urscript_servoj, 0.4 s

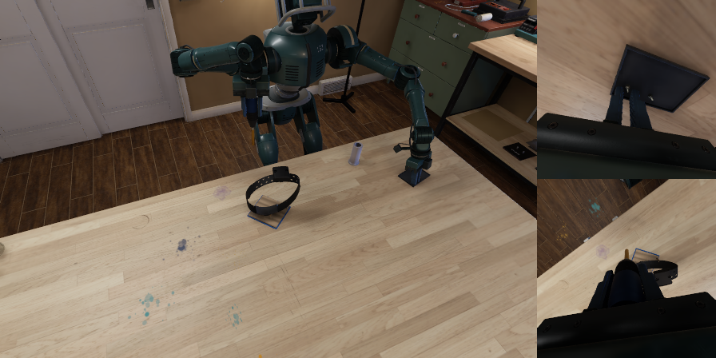R joints 132 62 -103 100 -66 111 -121, 399 -333 1107, 0 -1 -100, 34 94 -1, 38. L joints 81 32 -97 58 -100 68 -129, 632 276 777, 21 8 -98, -35 94 0, 12. Torso joints 321. Base. Camera 1222 -603 1691, -64 26 -72, 37 93 0
servoj([2.3061, 1.0865, -1.7961, 1.7372, -1.1601, 1.9365, -2.1078]) # right
rq_move(168) # right
servoj([1.4195, 0.5531, -1.6973, 1.0188, -1.7514, 1.1791, -2.2505]) # left
rq_move(228) # left
set_torso([0.321])
set_base([0.000, 0.000, 0.0000])

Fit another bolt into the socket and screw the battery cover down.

servoj([2.3078, 1.0850, -1.7949, 1.7354, -1.1589, 1.9388, -2.1072]) # right
rq_move(191) # right
rq_move(235) # left
set_base([0.000, 0.000, -0.0002])
